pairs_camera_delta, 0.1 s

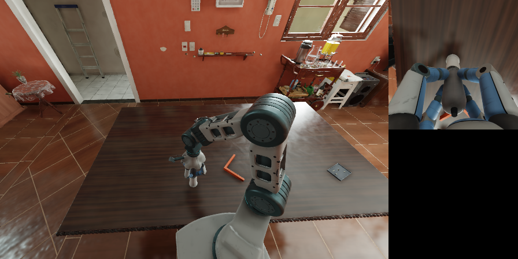R -5 212 742, -1 71 70, 51 -60 61, 28, tips 0 -24 156, 24 0 157, 0 23 157, -24 0 157. Base. Head -11 44. Camera 807, 0 -72 -70

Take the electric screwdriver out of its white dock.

position x=+0 y=-15 z=-15 rotation rx=+0.2 ry=+0.2 rz=-0.2 grip=-15 thumb thumb_x=+0 thumb_y=+28 thumb_z=-16 index index_x=-43 index_y=+2 index_z=-31 middle middle_x=+0 middle_y=-41 middle_z=-30 ring ring_x=+41 ring_y=+2 ring_z=-30
